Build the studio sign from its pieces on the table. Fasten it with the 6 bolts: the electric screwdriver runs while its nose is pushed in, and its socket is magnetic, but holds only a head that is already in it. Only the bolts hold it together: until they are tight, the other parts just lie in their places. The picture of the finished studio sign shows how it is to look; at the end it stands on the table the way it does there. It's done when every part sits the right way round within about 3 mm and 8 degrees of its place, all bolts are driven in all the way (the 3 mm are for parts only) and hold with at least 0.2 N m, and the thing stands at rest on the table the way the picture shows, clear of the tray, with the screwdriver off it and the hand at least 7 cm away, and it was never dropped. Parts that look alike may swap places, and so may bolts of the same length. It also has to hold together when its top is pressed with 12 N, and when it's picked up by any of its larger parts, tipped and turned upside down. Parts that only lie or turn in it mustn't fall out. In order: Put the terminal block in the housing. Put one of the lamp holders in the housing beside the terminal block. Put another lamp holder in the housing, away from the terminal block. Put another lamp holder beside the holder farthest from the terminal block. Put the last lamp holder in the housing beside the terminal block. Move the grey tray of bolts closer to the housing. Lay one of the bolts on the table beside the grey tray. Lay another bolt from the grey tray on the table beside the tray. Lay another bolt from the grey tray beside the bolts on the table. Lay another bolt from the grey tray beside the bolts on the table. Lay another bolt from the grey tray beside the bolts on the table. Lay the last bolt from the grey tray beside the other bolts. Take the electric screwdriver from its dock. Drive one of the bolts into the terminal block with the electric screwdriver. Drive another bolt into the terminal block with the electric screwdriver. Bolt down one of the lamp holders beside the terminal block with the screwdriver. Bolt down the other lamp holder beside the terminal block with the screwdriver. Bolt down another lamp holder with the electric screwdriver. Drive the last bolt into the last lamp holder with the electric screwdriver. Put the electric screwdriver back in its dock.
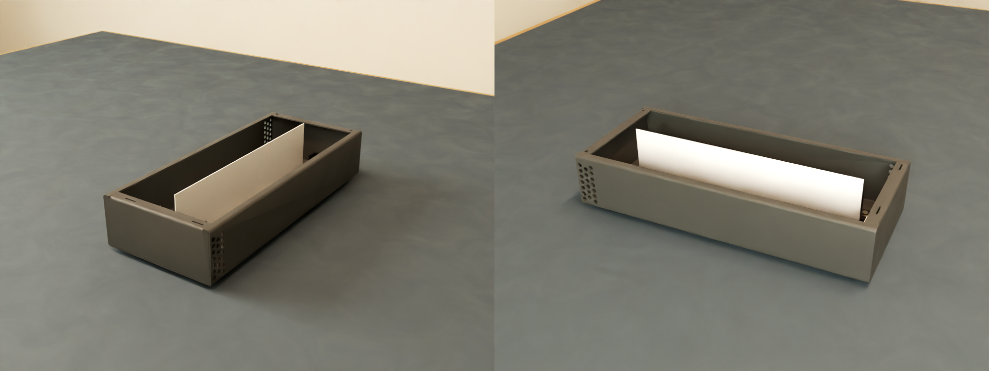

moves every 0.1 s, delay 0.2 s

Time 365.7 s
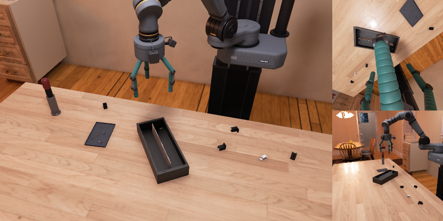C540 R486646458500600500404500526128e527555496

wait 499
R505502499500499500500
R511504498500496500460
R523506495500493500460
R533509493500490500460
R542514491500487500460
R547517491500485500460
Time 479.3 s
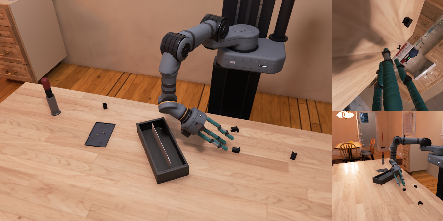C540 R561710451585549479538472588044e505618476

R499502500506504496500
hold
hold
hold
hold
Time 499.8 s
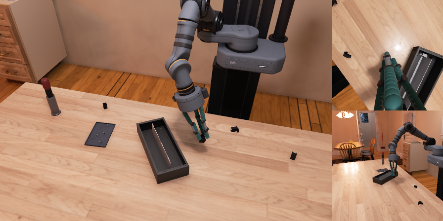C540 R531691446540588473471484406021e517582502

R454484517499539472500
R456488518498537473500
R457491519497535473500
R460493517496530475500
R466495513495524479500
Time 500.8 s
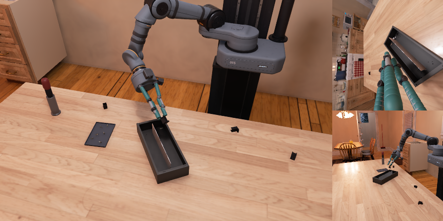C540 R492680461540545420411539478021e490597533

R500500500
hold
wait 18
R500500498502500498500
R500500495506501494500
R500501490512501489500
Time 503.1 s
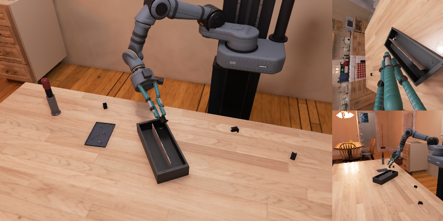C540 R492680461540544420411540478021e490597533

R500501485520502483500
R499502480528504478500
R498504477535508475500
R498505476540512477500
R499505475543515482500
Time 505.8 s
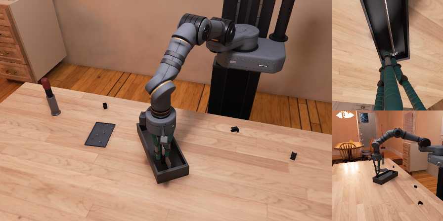C540 R495693421500600500565500576021e522593466

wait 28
R500501500
R499502499
R499505499
R500509500
R500514500
R500518500
R499519499
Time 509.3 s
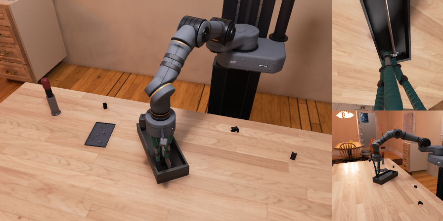C540 R495696421500600500565500576021e521595466

R500519499
R501517499
R501516500
R501512500
R501508500
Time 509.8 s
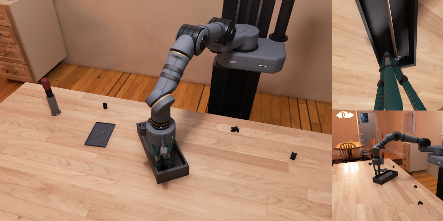C540 R495707420500600500565500576021e520602463

R500504500
R500502500
hold
hold
hold
hold
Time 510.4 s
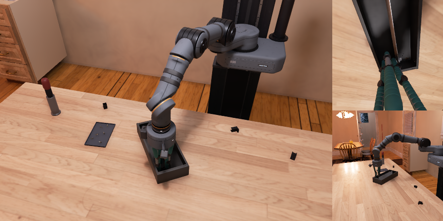C540 R495709420500600500565500576021e520603463

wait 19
R500501501
R500502501
R499502501
R499502500
R499502500
R500502500
R500502500
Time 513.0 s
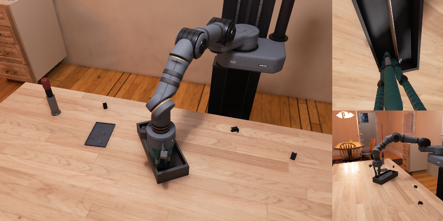C540 R495710421500600500565500576021e520604463

R500502500
R500503500
hold
R500500500
hold
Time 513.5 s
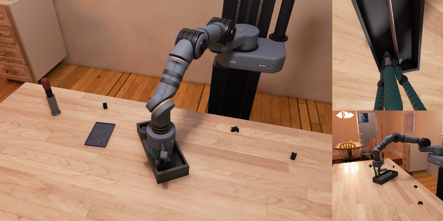C540 R495710421500600500565500576021e520604463

hold
hold
hold
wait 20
R500500500500500500515
R500500499500500500504
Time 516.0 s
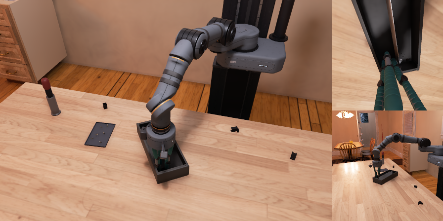C540 R495710421500600500565500576021e520604463

hold
hold
hold
hold
hold
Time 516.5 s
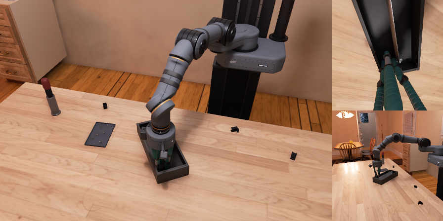C540 R495710421500600500565500576025e520604463

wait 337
R500500500
R500497500
R501491500
R501484500
R501479501
R501475501500499500500
R504474500501495500518
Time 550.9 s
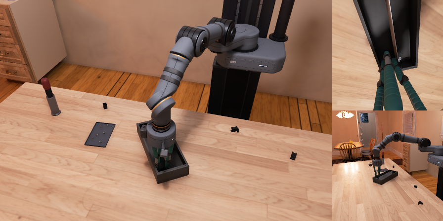C540 R495706420500600500565500576025e521600464

R509476501504488499500
R517482502506479499500
R524490503508470499500
R531494505510463500500
R535498507511458499500
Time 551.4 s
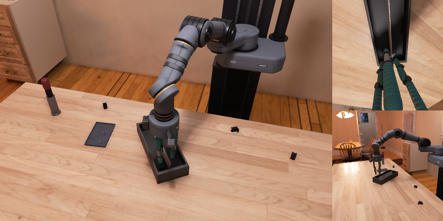C540 R500694421500600505546495589043e526593463

R536500508512457499500
R536502508512457499500
R537502507512457498500
R536502507513457498500
R536502507514457498500
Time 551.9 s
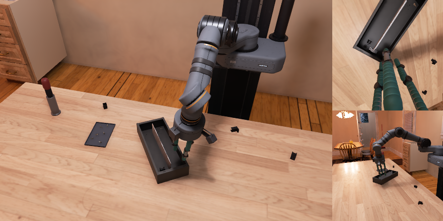C540 R517693424491597520478478595043e539591457

R537502507515457498500
R538502506515457498500
R539502506516458498500e542504492
R538502508517458499500
R535503509517458499500
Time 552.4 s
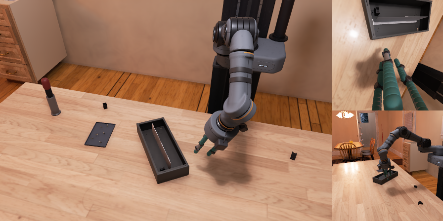C540 R538694428471591531414461534043e563590451

R534503509518458500500
R535503509519459501500
R538504510520459501500
R539505510521459502500
R539505509521459503500
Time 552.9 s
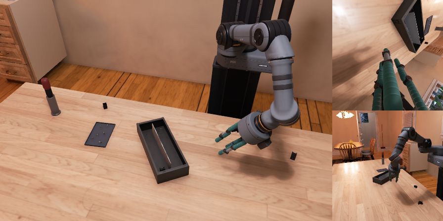C540 R558696433447580527420464451043e589592450

R539504510522460504500
R539504510522460506500
R539505509523460507500
R540506507524460509500
R539507507524461511500
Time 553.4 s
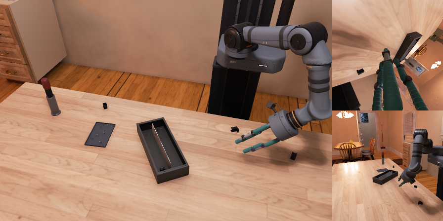C540 R579698438427567508483493402043e620597456

R539508509524461512500
R540508510524461514500
R541509510523461516500e551525538
R541511510523462518500
R540512511522463521500
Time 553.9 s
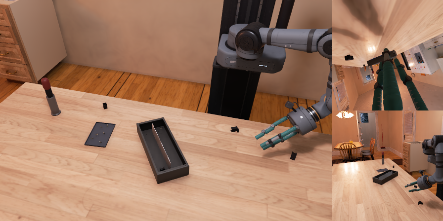C540 R600702443418552476548540422043e649609471

R541512512521463523500
R543510512520463525500
R543510513519464527500
R542510512517466527500
R538511510514470525500
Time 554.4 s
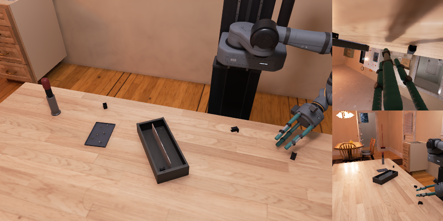C540 R623708449429535439553584486043e672626498

R529511507510476521500
R520509504507483515500
R512505502504490509500
hold
hold
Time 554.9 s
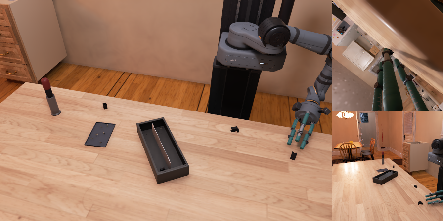C540 R639714453450525417514597521043e678636515

R500500500500500500500
R500500500
hold
hold
hold
hold
